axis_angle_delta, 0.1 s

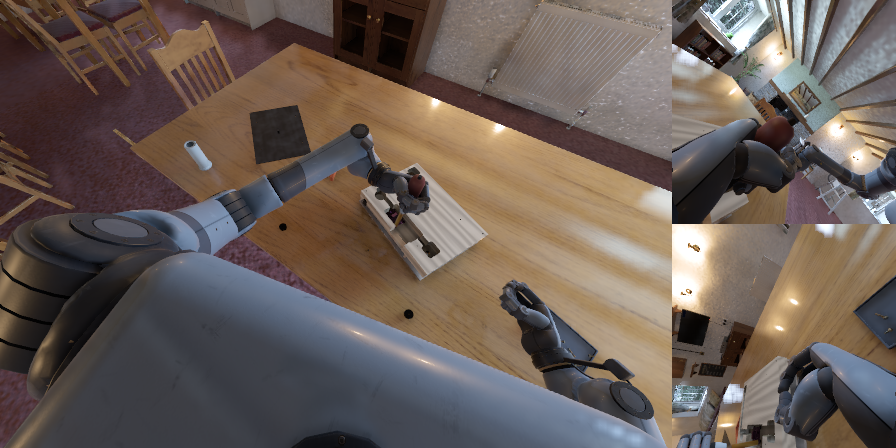R 357 -291 124, 52 85 3, 74 -44 -51, 0, tips 18 38 107, 24 50 109, 6 44 73, -13 41 64. L 407 -56 213, -91 -42 1, -42 91 -1, 0, tips 38 -58 105, 24 -36 71, 6 -35 70, -12 -31 65. Base. Head 21 62. Camera 110 23 648, 44 17 -88, 36 -93 0

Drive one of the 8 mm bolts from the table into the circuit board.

right position: 0.0 0.0 0.0; thumb: 0.0 0.0 0.0; index: 0.0 0.0 0.0; middle: 0.0 0.0 0.0; ring: 0.0 0.0 0.0
left position: -0.1 -0.1 -0.3; rotation: 0.21 -0.95 -0.22 0.1; thumb: -0.1 -0.5 -0.2; index: 0.1 -0.8 -1.5; middle: 0.1 -0.8 -1.3; ring: -0.1 -1.0 -1.0
base: 0.0 0.0 0.0
